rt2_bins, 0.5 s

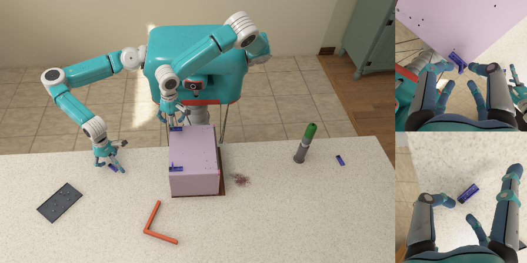R 398 -380 37, 0 0 -100, 76 -65 -1, 30, tips 0 -22 111, 92 0 112, 0 22 111, -96 0 109. L 346 -99 220, -2 1 -100, 100 0 -2, 40, tips 0 27 123, 27 0 123, 0 -27 123, -27 0 123. Base. Camera 1151 -21 1088, -65 2 -76, 3 100 -1

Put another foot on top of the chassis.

0 132 132 107 127 127 128 194 128 128 128 128 128 128 128 128 128 128 128 128 128 128 128 128 128 128 175 128 128 128 128 128 128 128 128 128 128 128 128 128 128 128
